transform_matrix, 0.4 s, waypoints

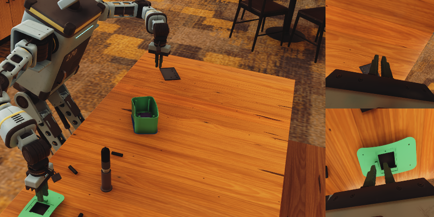R 349 -719 823, 1 0 -100, 2 -100 0, 22. L 449 281 912, 0 0 -100, -100 -1 0, 9. Base. Camera 1042 -1597 1923, -24 80 -55, 95 32 6
right matrix: 1.000 0.016 0.008 0.349 0.016 -1.000 -0.004 -0.719 0.008 0.005 -1.000 0.823; gripper: 0.022
left matrix: 0.005 -1.000 -0.001 0.449 -1.000 -0.005 -0.001 0.281 0.001 0.001 -1.000 0.912; gripper: 0.009
base: 0.000 0.000 0.000

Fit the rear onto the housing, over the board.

right matrix: 1.000 0.007 0.008 0.349 0.007 -1.000 -0.005 -0.710 0.008 0.005 -1.000 0.796
